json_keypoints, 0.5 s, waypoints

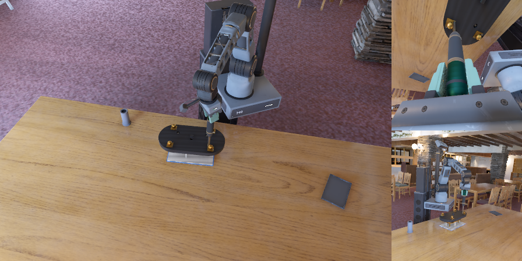R 365 -287 298, -3 19 -98, -99 -14 1, 30. Base. Camera 1112 -624 1088, -64 23 -73, 33 94 1
{"arm": {"points": [368.6, -310.8, 415.3, 389.5, -284.0, 297.5, 339.9, -290.9, 297.8]}, "base": [0.0, 0.0, 0.000]}

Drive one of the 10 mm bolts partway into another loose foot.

{"arm": {"points": [368.5, -311.3, 410.7, 374.5, -286.2, 293.1, 354.7, -289.0, 293.2]}}
